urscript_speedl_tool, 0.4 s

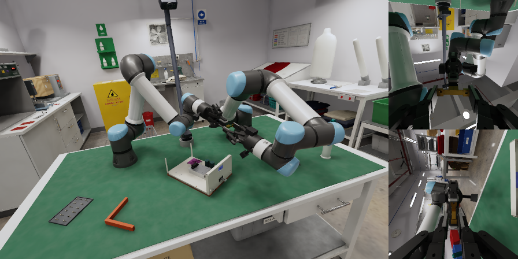R 106 309 811, 58 26 -77, -15 97 20, 18. L 139 325 768, -58 -26 77, -80 0 -60, 56. Camera 1360, -3 38 92, 100 8 0

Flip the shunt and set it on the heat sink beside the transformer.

speedl(in_tool([0.001, 0.002, 0.029, 0.00, 0.00, 0.00]), a=5) # right
rq_move(201) # right
speedl(in_tool([0.000, 0.000, 0.000, 0.00, 0.00, 0.00]), a=5) # left
rq_move(118) # left
